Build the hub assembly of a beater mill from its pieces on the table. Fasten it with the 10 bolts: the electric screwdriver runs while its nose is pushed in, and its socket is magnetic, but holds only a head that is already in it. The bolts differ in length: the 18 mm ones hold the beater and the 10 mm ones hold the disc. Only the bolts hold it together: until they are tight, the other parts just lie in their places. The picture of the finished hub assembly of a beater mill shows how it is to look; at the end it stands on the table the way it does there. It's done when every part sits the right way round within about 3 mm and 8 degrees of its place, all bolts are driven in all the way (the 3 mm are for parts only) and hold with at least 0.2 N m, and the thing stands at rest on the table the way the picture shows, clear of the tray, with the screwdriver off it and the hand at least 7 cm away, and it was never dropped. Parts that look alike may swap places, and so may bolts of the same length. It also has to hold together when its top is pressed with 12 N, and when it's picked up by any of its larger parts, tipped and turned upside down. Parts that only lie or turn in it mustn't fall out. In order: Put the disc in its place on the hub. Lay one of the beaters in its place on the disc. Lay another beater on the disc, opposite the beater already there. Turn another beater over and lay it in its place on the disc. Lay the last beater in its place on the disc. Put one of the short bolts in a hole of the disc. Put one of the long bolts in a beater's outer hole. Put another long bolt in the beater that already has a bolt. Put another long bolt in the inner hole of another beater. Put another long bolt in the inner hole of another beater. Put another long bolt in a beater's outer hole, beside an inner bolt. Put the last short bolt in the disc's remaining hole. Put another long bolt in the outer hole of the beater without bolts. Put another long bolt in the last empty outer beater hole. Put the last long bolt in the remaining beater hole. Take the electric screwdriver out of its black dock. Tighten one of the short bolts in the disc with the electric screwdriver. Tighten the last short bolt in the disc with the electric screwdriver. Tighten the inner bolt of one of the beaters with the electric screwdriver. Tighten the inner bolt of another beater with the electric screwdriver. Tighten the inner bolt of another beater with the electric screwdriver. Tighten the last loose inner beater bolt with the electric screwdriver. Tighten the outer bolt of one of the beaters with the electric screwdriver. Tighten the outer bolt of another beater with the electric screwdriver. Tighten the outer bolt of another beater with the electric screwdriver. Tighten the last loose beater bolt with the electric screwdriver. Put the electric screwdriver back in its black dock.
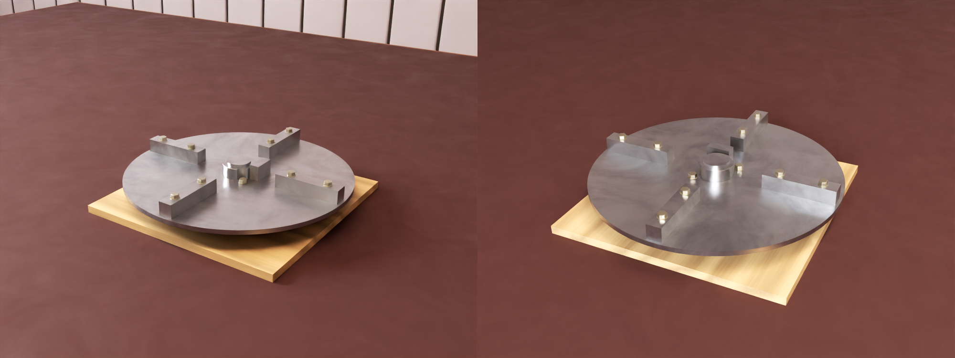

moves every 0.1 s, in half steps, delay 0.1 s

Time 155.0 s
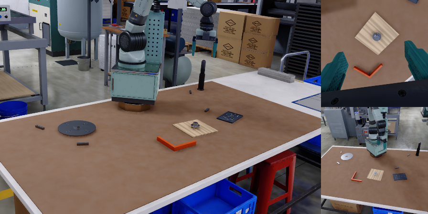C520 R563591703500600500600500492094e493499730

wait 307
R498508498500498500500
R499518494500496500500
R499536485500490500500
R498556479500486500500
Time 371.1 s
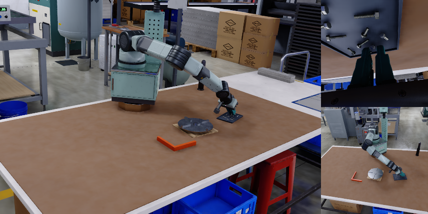C520 R619678736544573552424501564011e530590680

hold
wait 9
R500500500500500500489
hold
hold
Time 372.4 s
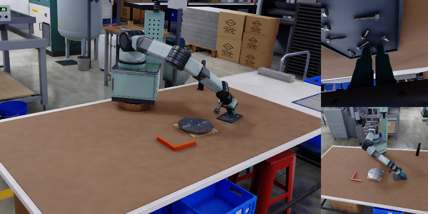C520 R619678736544573552424500564011e530590680

hold
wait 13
R500498500
R498492500
R495480495498500502500
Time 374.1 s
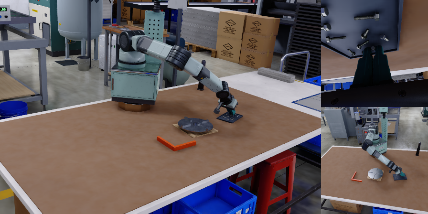C520 R619678736544573552424500564006e530590680

R489466485495500505500
R478450475490502510500
R466440465483504515500
R457436459478506520500e492380519
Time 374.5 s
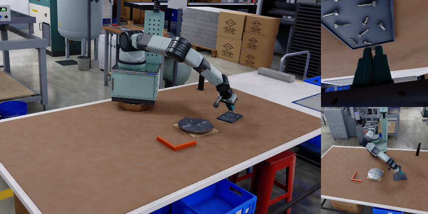C520 R615669733541578547424500565006e529580679

R451438451475508523500
R447452450474508525500
R443464450474506525500
R439478451472506527500
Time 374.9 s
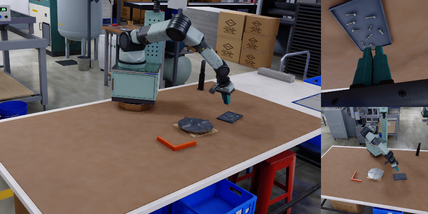C520 R605657722529591529428501570006e527555685

R437492450472508529500
R437498450472508529500
R438502453474508529500
R438502455474508529500
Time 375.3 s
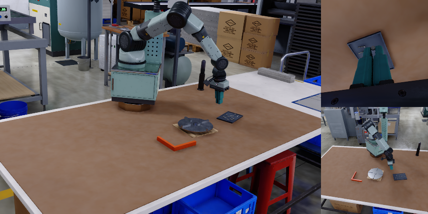C520 R591655711511599509432501573006e527541693

R433504456474508529500
R435504458476508530500
R434504462476508530500
R436506463476506530500
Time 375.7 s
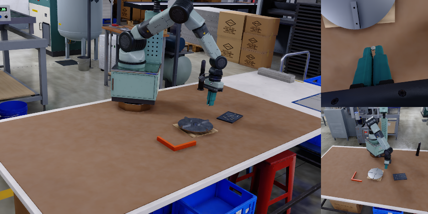C520 R577656702490599490437501577006e530536701

R436512465478506530500
R436522465477508532500
R437536467478508530500
R444546472480506527500
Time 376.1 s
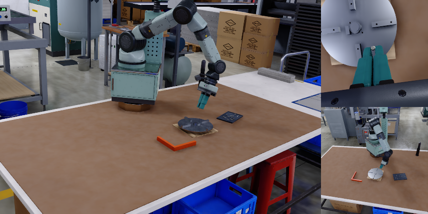C520 R563659694468591475440501580006e535538705

R455552479483504521500
R470544488489504514500
R483530494494502509500
R495516497
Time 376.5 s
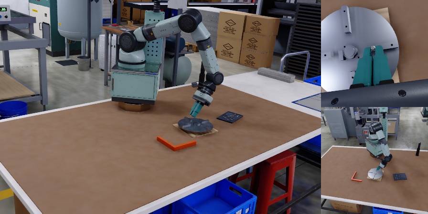C520 R555669690454583467443501582006e542548707

hold
R500502500
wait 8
R500502500
hold
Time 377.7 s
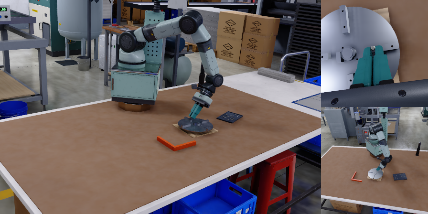C520 R554671690454582467443501582006e543550707

R500504500
R500504500
R498504500
R498504500
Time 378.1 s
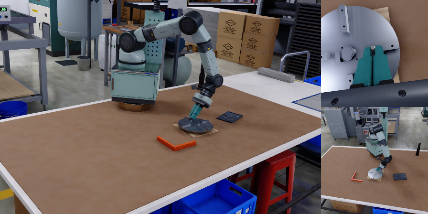C520 R554671690454582467443501582006e543551707

hold
R500502500
hold
R500502500
hold
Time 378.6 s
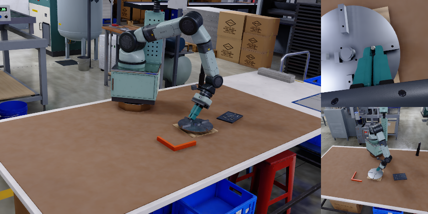C520 R554672690454582467443501582006e544551707

R500502500
hold
R500502500
hold
hold
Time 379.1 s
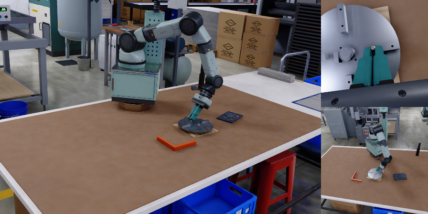C520 R554672690454582467443501582006e544552707

R500502500
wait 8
R500500500500500500515
R500500500500500500506
hold
